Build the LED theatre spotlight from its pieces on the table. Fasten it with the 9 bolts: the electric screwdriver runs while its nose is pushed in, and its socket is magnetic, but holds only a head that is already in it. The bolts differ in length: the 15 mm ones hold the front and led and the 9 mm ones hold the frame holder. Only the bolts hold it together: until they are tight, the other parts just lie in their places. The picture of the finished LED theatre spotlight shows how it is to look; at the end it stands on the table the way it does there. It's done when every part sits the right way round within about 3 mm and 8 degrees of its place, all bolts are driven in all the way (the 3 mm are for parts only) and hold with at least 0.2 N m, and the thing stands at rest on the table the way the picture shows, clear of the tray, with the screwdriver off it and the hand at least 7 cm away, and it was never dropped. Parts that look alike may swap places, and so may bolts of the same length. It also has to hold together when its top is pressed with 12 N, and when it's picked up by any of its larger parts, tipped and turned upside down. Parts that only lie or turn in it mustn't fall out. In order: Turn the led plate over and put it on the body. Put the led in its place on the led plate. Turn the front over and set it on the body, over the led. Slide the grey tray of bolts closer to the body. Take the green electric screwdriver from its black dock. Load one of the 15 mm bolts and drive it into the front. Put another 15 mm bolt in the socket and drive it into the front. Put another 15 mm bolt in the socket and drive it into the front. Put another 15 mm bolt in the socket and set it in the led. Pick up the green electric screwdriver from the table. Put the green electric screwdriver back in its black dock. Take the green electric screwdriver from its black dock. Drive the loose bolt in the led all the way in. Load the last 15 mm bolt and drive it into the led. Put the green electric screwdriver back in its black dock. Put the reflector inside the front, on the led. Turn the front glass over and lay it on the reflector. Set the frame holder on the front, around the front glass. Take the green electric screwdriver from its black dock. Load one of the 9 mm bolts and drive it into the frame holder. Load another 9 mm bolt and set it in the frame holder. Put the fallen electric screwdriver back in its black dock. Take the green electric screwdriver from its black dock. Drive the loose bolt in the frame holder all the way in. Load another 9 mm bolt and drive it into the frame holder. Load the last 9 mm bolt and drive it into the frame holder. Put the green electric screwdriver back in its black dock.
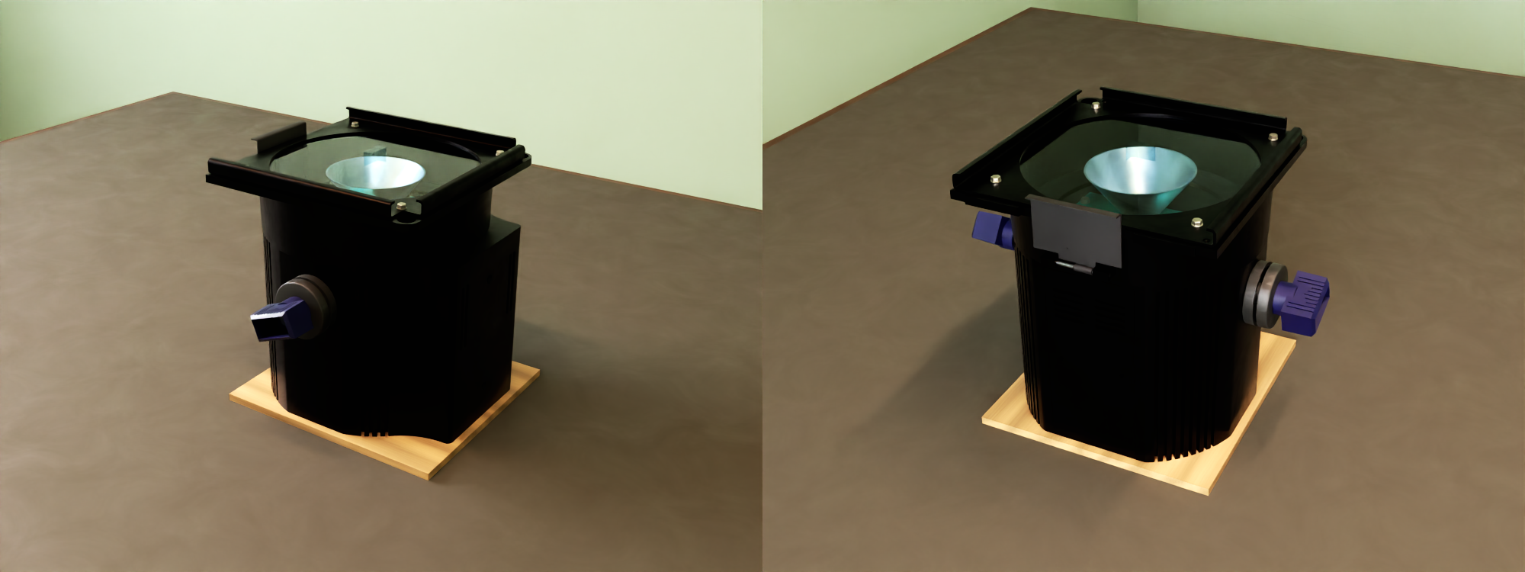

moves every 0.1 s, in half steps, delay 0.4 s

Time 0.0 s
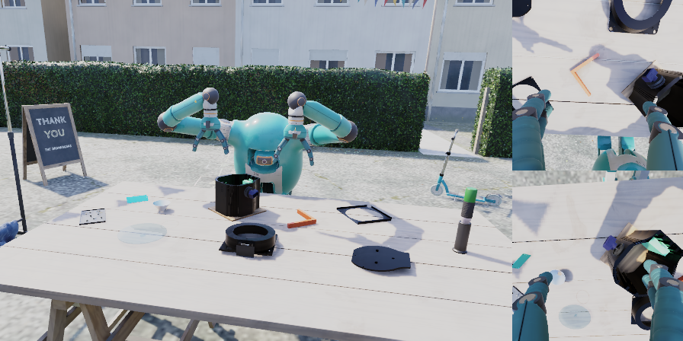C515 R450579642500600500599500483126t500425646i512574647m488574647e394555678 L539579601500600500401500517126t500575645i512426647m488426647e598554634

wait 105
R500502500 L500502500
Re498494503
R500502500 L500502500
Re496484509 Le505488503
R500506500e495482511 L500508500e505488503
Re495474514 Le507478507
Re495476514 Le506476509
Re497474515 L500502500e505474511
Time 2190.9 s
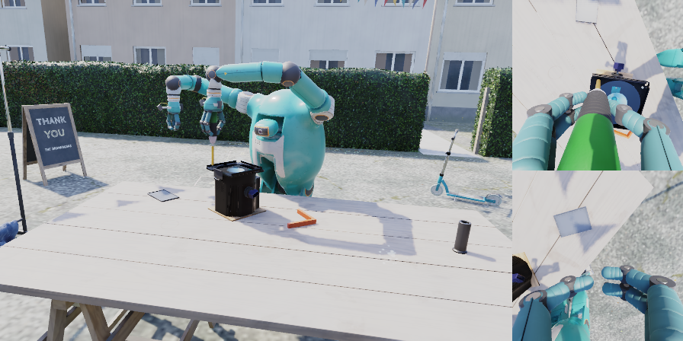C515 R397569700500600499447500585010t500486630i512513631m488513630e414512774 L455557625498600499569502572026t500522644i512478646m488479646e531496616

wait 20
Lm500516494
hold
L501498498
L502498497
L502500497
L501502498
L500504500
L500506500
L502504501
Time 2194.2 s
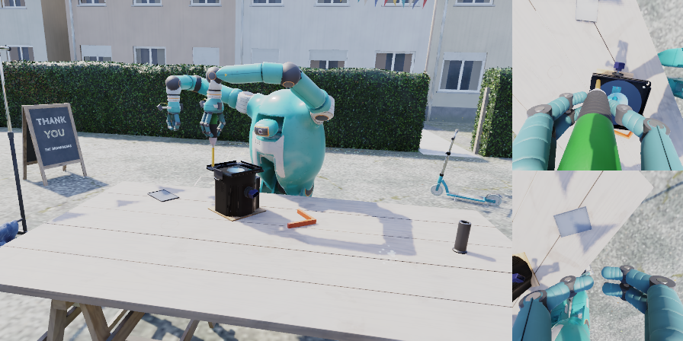C515 R397569700500600499447500585010t500486630i512513631m488513630e414512774 L456559624498600499569502572026t500522644i512478646m488479646e531496615

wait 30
L499500502
L499504502
L499506502
L500510500m500515495
L500510500
L500510500
hold
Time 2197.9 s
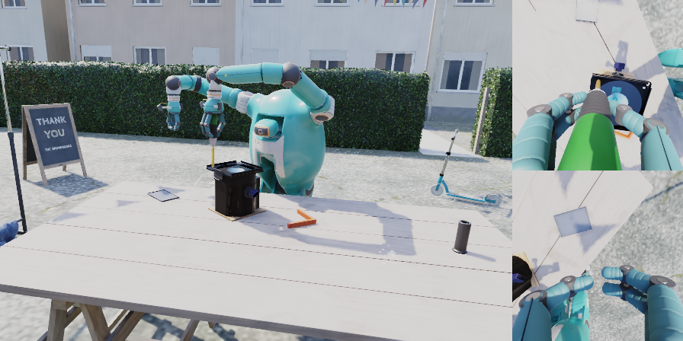C515 R397568700500600499447500585010t500486630i512513631m488513630e414512774 L456559625498600499569503572026t500522644i512478646m488479646e531497615

hold
hold
hold
hold
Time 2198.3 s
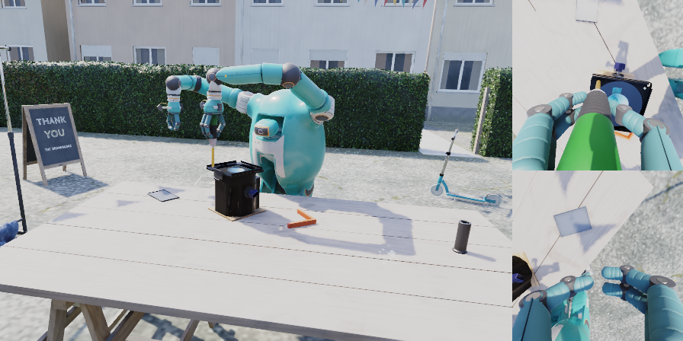C515 R397569700500600500447500585010t500486630i512513631m488513630e414512774 L456560625497600499569503572026t500522644i512478646m488479646e531497615

hold
hold
L500508500
hold
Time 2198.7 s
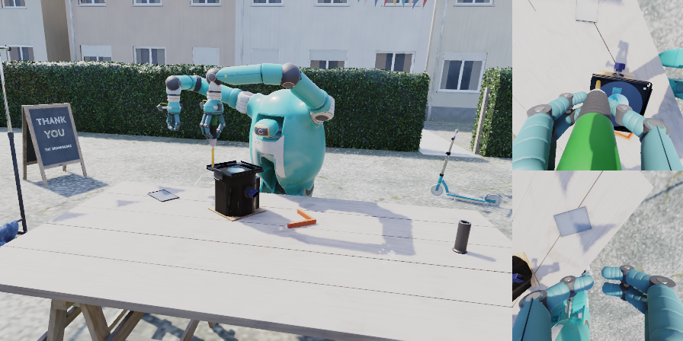C515 R397569700500600500447500585010t500486630i512513631m488513630e413512774 L455560625498600499569503572026t500522644i512478646m488479646e531497615

L501508498
L501508498
hold
L500508500
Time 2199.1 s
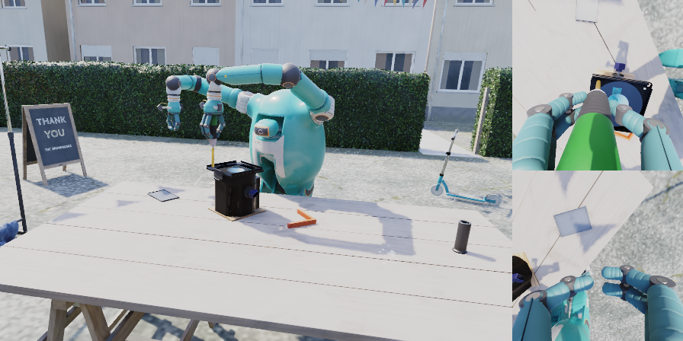C515 R397569700500600500447500585010t500486630i512513631m488513630e413512774 L455560625497600499569503572026t500522644i512478646m488479646e531497615

hold
L502508501
hold
L501508498
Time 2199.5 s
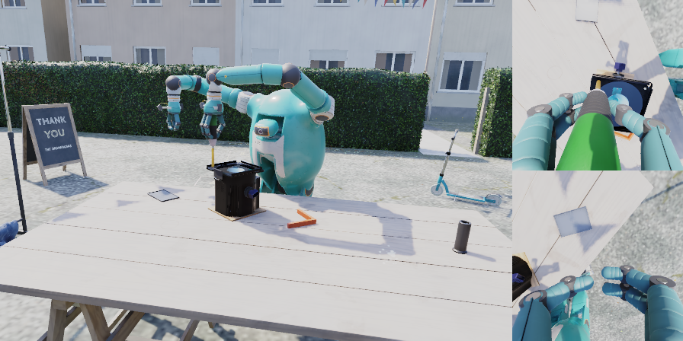C515 R397569700500600499447500585010t500486630i512513631m488513630e413512774 L455560625497600499569503572026t500522644i512478646m488479646e531497615

L501508498
hold
hold
L503508500
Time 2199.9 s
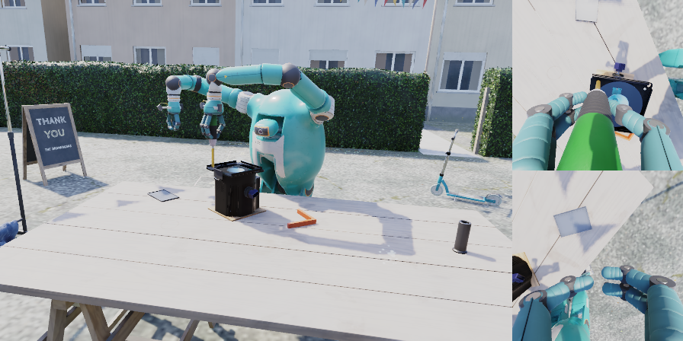C515 R397569700500600499447500585010t500486630i512513631m488513630e414512774 L455560625497600499569503572026t500522644i512478646m488479646e531497615

hold
hold
L500508500
hold
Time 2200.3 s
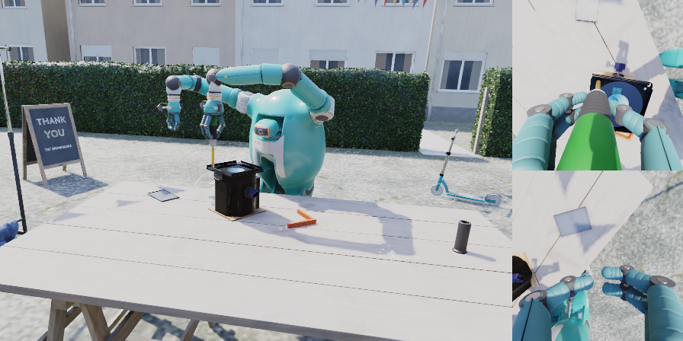C515 R397569700500600499447500585010t500486630i512513631m488513630e414512774 L456560625497600499569503572026t500522644i512478646m488479646e531497615

hold
L501508498
L501510498
hold
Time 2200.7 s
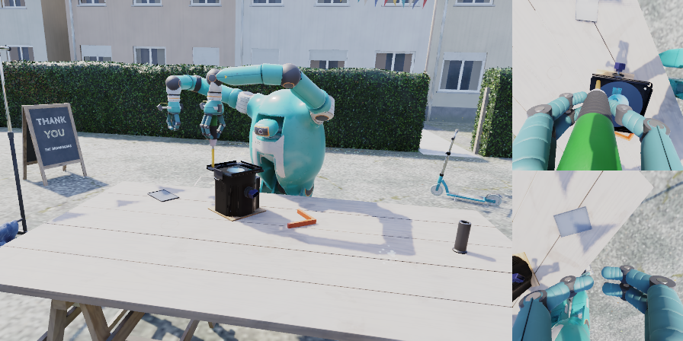C515 R397568700500600499447500585010t500486630i512513631m488513630e414512774 L456560625497600499569503572026t500522644i512478646m488479646e531497615

hold
hold
L501510498
hold
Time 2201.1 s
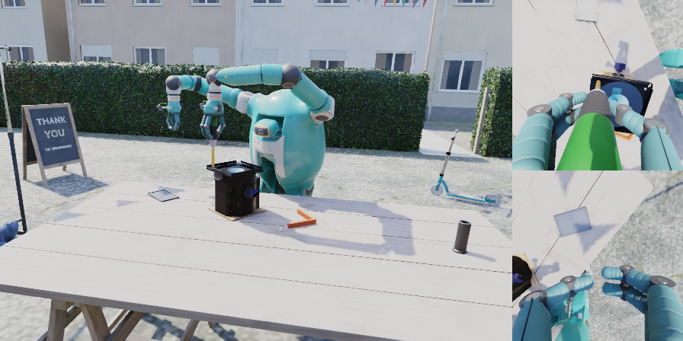C515 R397568700500600499447500585010t500486630i512513631m488513630e414512774 L456561625497600499569503572026t500522644i512478646m488479646e531497615

L500510500
hold
hold
hold
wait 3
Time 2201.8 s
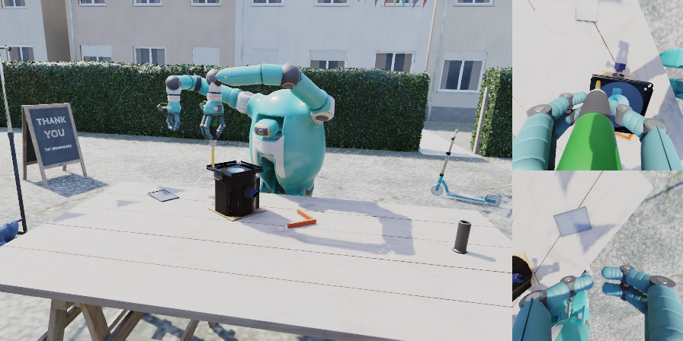C515 R398568700500600499447500585010t500486630i512513631m488513630e414512774 L455561625497600499569503572026t500522644i512478646m488479646e531498615

hold
hold
hold
hold
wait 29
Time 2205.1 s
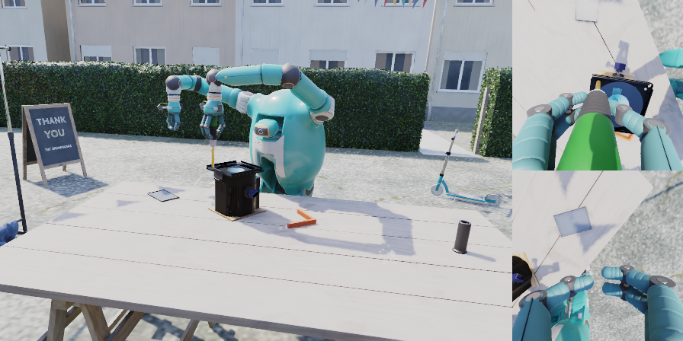C515 R398568700500600499447500585010t500486630i512513631m488513630e414512774 L455561625497600499569503572026t500522644i512478646m488479646e531498615

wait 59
L501506498
L503492500
L503478500497500500500
L502462501499496502500e505476511
Re503492500 L508446499499488502500
L534458480500480500500
L560474459503474500500
L578494444503472500500
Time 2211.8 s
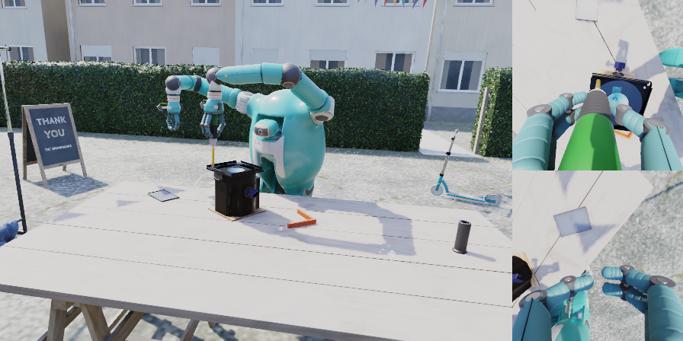C515 R397569700500600500447500585010t500486630i512513631m488513630e413512774 L456558625497600498569503572026t500522644i512478646m488479646e531497615

L587498441500472500500
L590500441500470500500
L589502442501470498500e584494471
L586504443501472498500
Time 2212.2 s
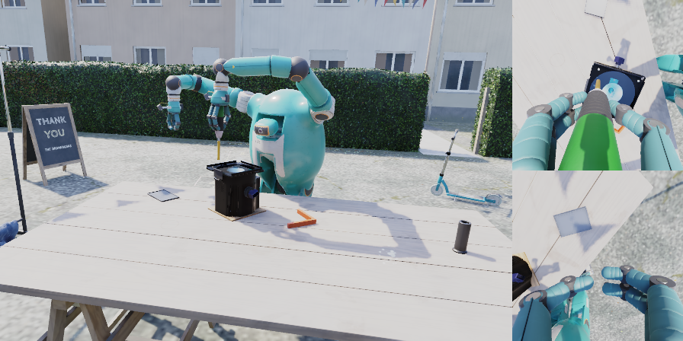C515 R397569700500600499447500585010t500486630i512513631m488513630e414511774 L465550619497600498556503583026t500522644i512478646m488479646e539491614

L583502443501472498500
L584498442500472500500e580500490
L586502443501472498500
L585504445501470498500
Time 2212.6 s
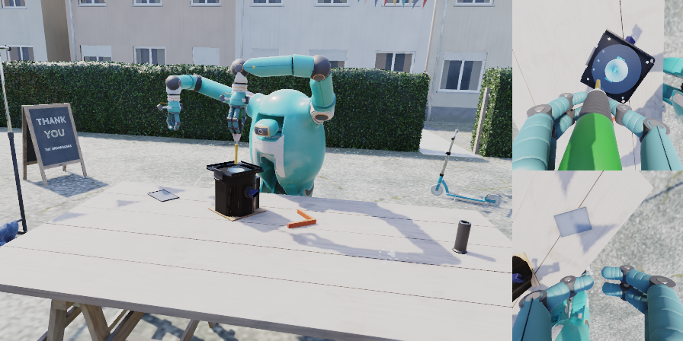C515 R397569700500600499447500585010t500486630i512513631m488513630e414511774 L484551606498600497537503593026t500522644i512478646m488479646e558489606

L586510443501470498500
L588512444500472500500e576514499
L588514447500472500500
L587514449500472500500
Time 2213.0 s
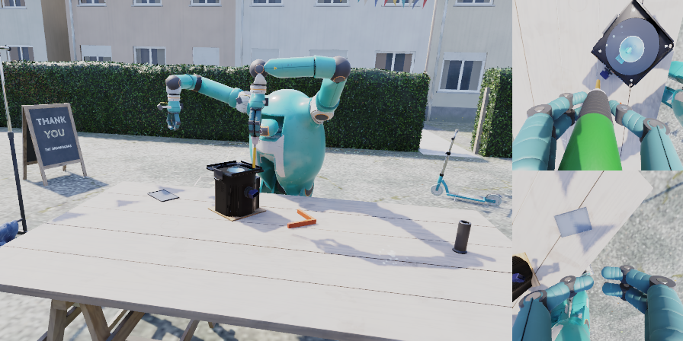C515 R398568700500600499447500585010t500486630i512513631m488513630e414511774 L503551594498600498516503599026t500522644i512478646m488479646e576490603

L587508446500472500500
L588514444500470497500e560516512
L588516444500470497500
L586516440500472500500
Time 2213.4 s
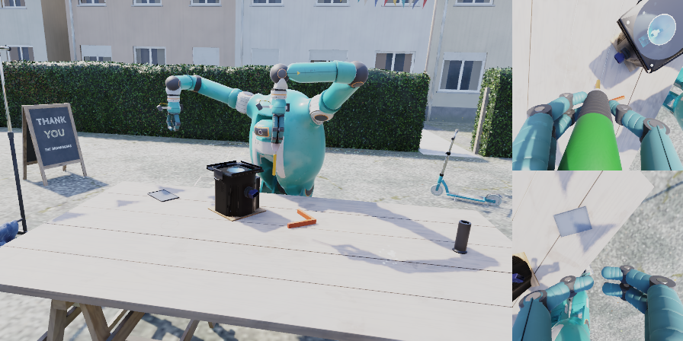C515 R397569700500600500447500585010t500486630i512513631m488513630e413512773 L522555582499600498494502600026t500522644i512478646m488479646e593494602

L586518440500472500500
L586518440498472499500
L584516442498472499500
L585514445500470500500e526510511
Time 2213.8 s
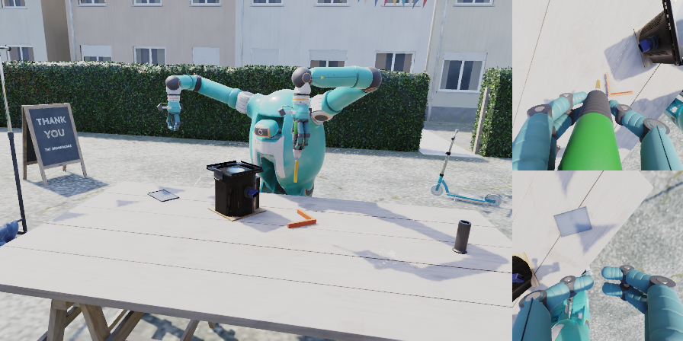C515 R397568700500600499447500585010t500486630i512513631m488513630e414512774 L541558569500600498472502596026t500522644i512478646m488479646e607498604

L587514446500470500500
L586514443498472499500
L584520442500472497500
L583514441498472499500
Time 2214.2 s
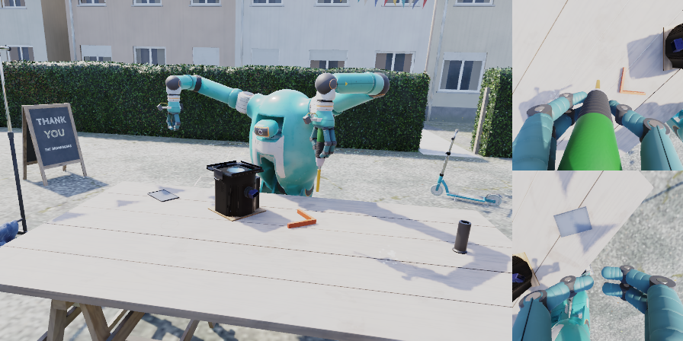C515 R397568700500600499447500585010t500486630i512513631m488513630e414512774 L560562556500600498452502588026t500522644i512478646m488479646e616504607

L583512443497472500500
L584514446497472500500
L584514446498470499500e483506486
L582516445498472499500
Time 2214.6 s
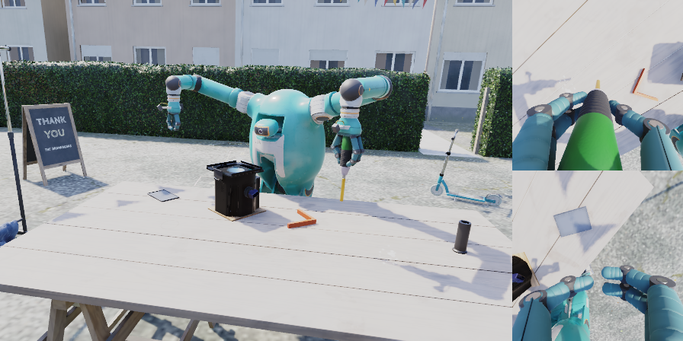C515 R397569700500600500447500585010t500486630i512513631m488513630e414511774 L579566544501600498434502575026t500522644i512478646m488480646e619506608

L573514448498476499500
L555508463498482499500
L533502477498488499500
L514500490
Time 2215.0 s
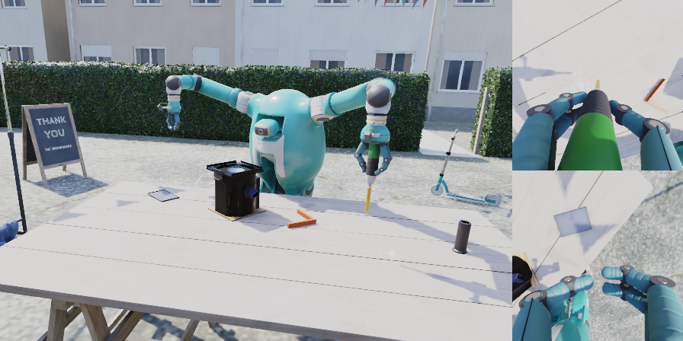C515 R398569700500600500447500585010t500486630i512513631m488513630e414511774 L597569532501600498419502559026t500522644i512478646m488480646e618508606

hold
hold
hold
hold
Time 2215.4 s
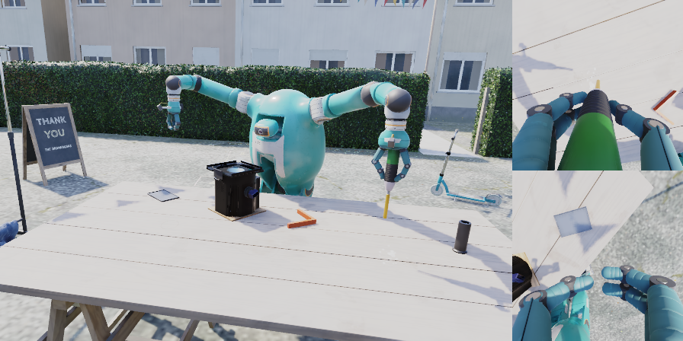C515 R398568700500600499447500585010t500486630i512513631m488513630e414512774 L608572524501600497413503549026t500522644i512478646m488480646e611512601

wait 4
B499502502
B498507509
L503498500 B495514519
B493521528
B491527535
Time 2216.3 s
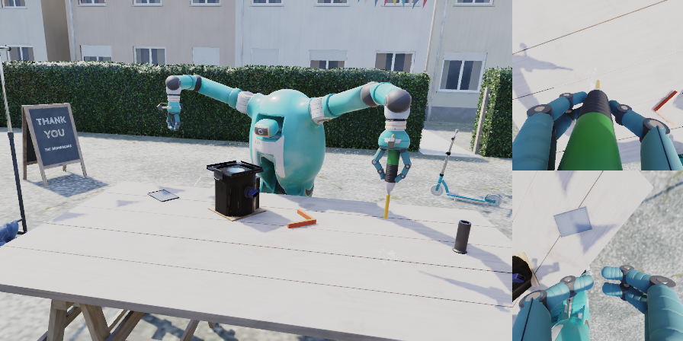C515 R397568700500600500447500585010t500486630i512513631m488513630e414512774 L608572524502600497413503549026t500522644i512478646m488480646e611512601

B489531540
B488532543
B488532543
B489530540
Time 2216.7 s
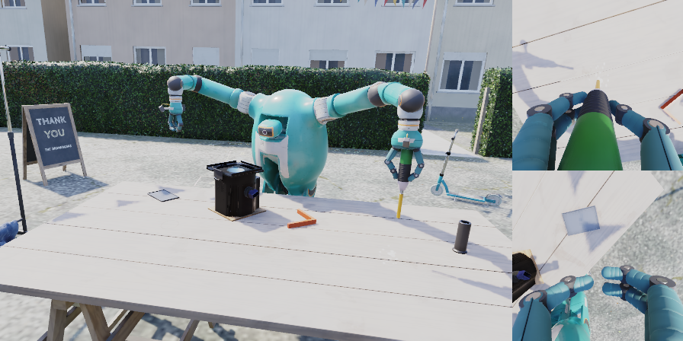C515 R403569691500600499443501582010t500486630i512513631m488513630e416512765 L622571526502600497410503544026t500522644i512478646m488480646e622512603

B491525534
B493520527
B496513518
B498506508
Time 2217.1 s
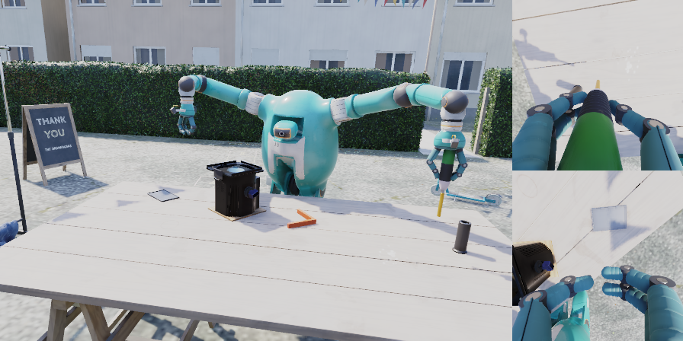C515 R422568670500600500433500574010t500486630i512513631m488513630e424512745 L660572534502600497405503532026t500522644i512478646m488480646e649512610

hold
hold
hold
hold
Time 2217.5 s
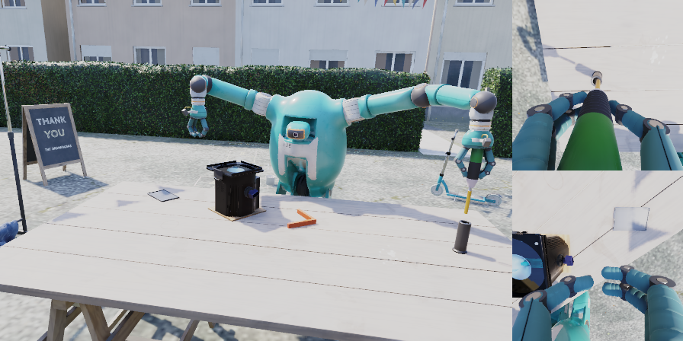C515 R435568657500600500427500568010t500486630i512513631m488513630e431512732 L683572541502600498403503525026t500522644i512478646m488480646e667512617

hold
hold
hold
hold
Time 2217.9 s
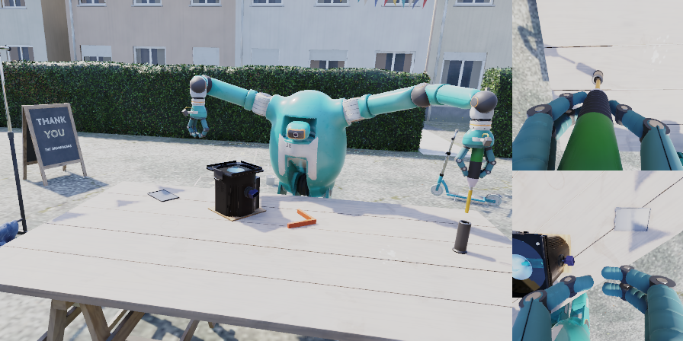C515 R435569657500600499427500568010t500486630i512513631m488513630e431512732 L684572542502600498403503524026t500522644i512478646m488480646e667512617

hold
hold
hold
hold
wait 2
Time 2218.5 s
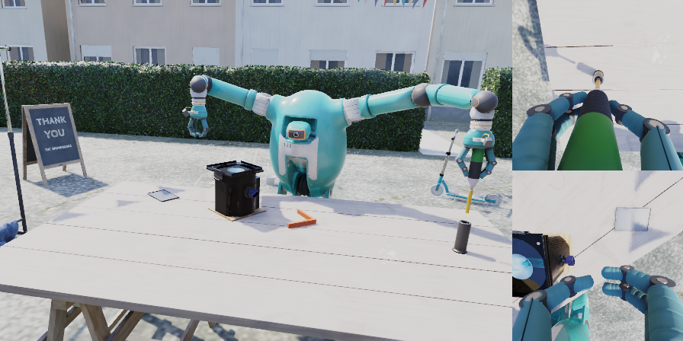C515 R435568656500600499427500568010t500486630i512513631m488513630e432512732 L684572542502600498403503524026t500522644i512478646m488480646e667512617

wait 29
L500500500
L502508501
L504516501
L504520501
L504518501
L503508500
L500500500
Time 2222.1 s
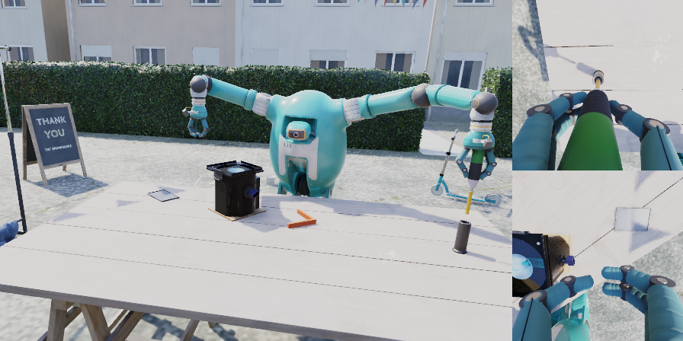C515 R435568656500600499427500568010t500486630i512513631m488513630e432512732 L685573542502600498403503524026t500522644i512478646m488480646e667512617

hold
hold
hold
hold
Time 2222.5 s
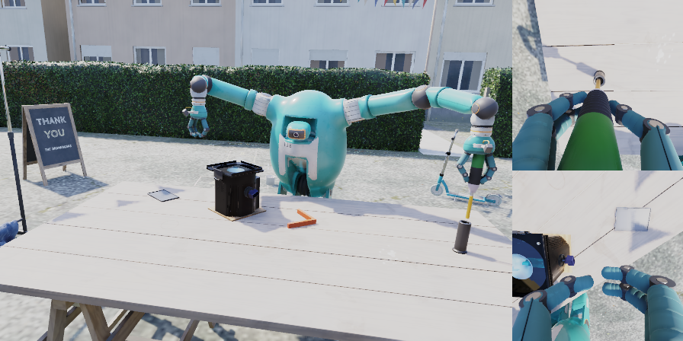C515 R435568656500600499427500568010t500486630i512513631m488513630e432512732 L686577542502600498403503524026t500522644i512478646m488480646e668514616

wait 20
L500502500
L499512502
L499524502
L500532500502500501500
L500538500
L499544502
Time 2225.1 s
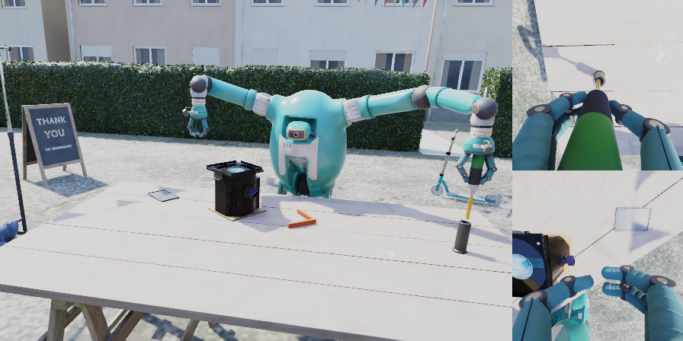C515 R435568657500600499427500568010t500486630i512513631m488513630e432512732 L685577542503600498403503524026t500522644i512478646m488480646e668514616

L499548502
L500552500
L501550498
L501542498
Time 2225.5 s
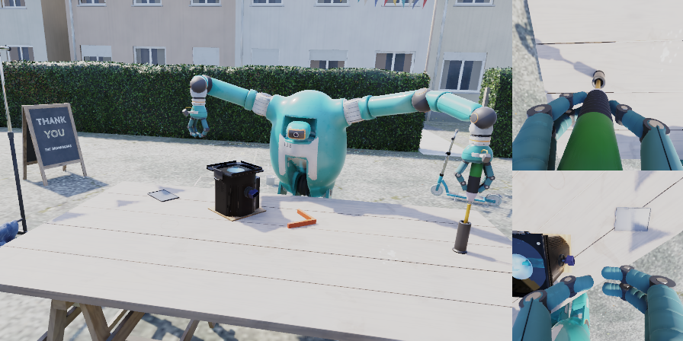C515 R435569656500600499427500568010t500486630i512513631m488513630e432512732 L685585542502600499403502524026t500522644i512478646m488480646e668517616

L500530500
L497514500
hold
L500496500
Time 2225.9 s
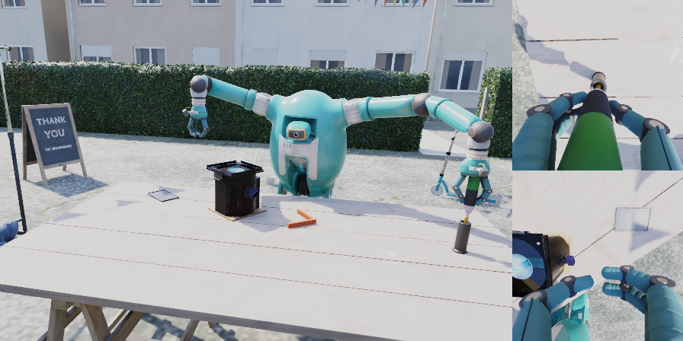C515 R435569656500600499427500568010t500486630i512513631m488513630e432512732 L686597542502600499403502524026t500522644i512478646m488480646e668521614

hold
Li500517495
hold
hold
Li500517494
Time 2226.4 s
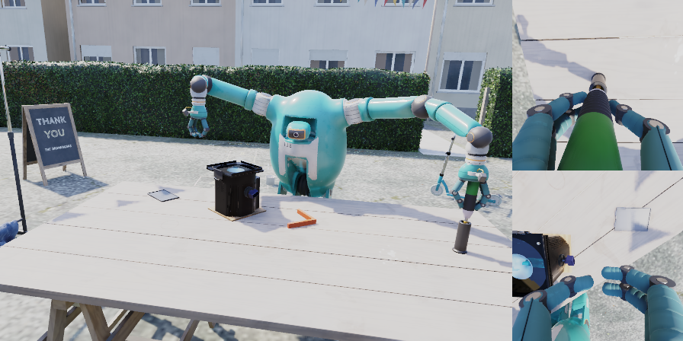C515 R435568657500600499427500568010t500486630i512513631m488513630e432512732 L685600542502600498403502524026t500522644i512478646m488480646e667523614

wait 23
L499502502
L497510500498500499500
L497516500
L499516502498500499500
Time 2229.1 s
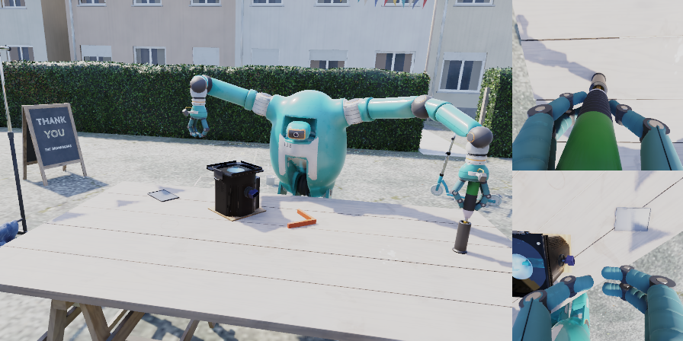C515 R435568656500600499427500568010t500486630i512513631m488513630e432512732 L685600542502600499403502524026t500522644i512478646m488480646e667523614

L499514502e497500498
L502514501m500514495
L500512500
L499514502
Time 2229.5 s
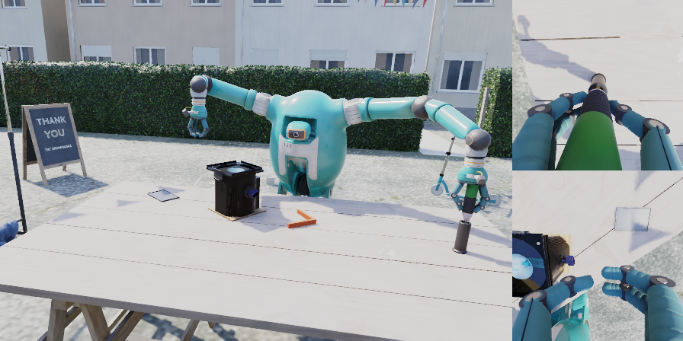C515 R435569656500600499427500568010t500486630i512513631m488513630e432512732 L685603542503600498403503524026t500522644i512478646m488480646e668524614

L500506500
L500500500
hold
hold
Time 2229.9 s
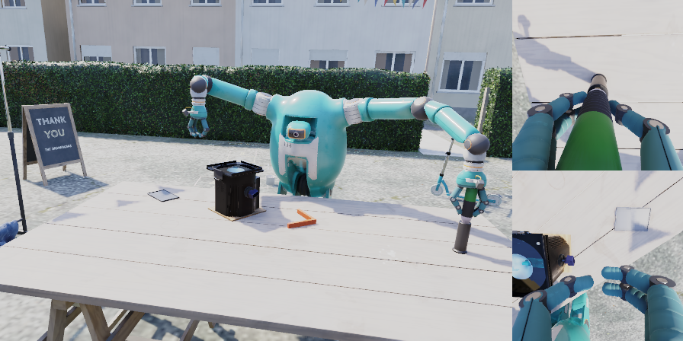C515 R435569657500600500427500568010t500486630i512513631m488513630e432511732 L685607542503600498403503524026t500522644i512478646m488480646e667525613

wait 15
Li500518494
hold
hold
hold
hold
hold
Lt500481492i500517494
L500502500t500490497i500508498m500507498
Lt500501500i500500501m500499500
Lt500502500i500498500m500498500
Lt500503500i500497500m500497500
Lt500503500i500496500m500496500
L500502500t500509500i500491500m500490500
Lt500511501i500489500m500488501
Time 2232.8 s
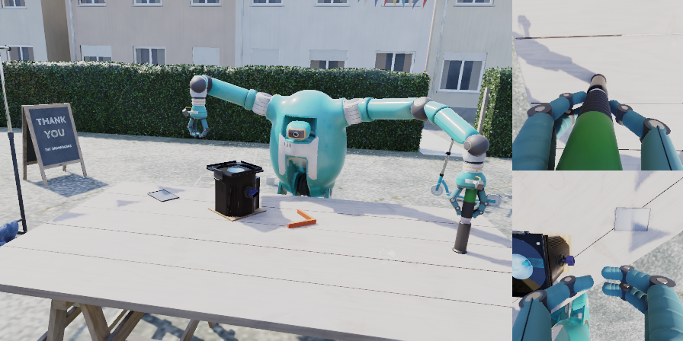C515 R435568657500600499427500568010t500486630i512513631m488513630e432511732 L685607542503600497403503524028t500523645i512477647m488478646e667525613

hold
Lt500505500
hold
hold
